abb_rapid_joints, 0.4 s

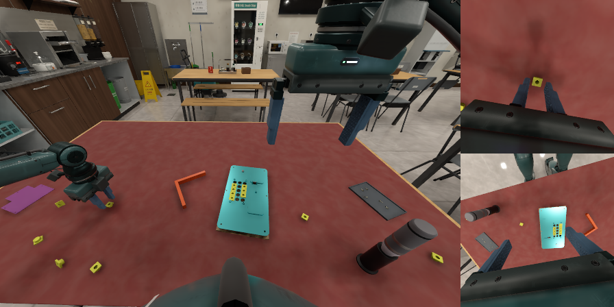R joints 111 34 -66 109 -59 116 -94, 331 -121 366, 1 0 -100, 1 100 0, 110. L joints 87 74 -103 93 89 -75 100, 432 447 31, 0 0 -100, 99 -15 0, 30. Torso joints 315. Base. Camera 116 2 496, 79 2 -61, 2 -100 0
T_ROB_R: MoveAbsJ [111.4,34.0,-66.1,109.1,-58.5,115.7,-93.7], vmax, fine, tool0;
T_ROB_R: g_MoveTo 110.0;
T_ROB_L: MoveAbsJ [87.3,74.3,-103.2,93.0,88.5,-74.5,100.3], vmax, fine, tool0;
T_ROB_L: g_MoveTo 30.3;
Set_torso [315.3];
Set_base [0.0,0.0,0.0];

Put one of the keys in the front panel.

T_ROB_L: MoveAbsJ [85.9,73.8,-103.5,92.4,88.2,-72.7,100.4], vmax, fine, tool0;
Set_base [-0.2,0.0,0.0];
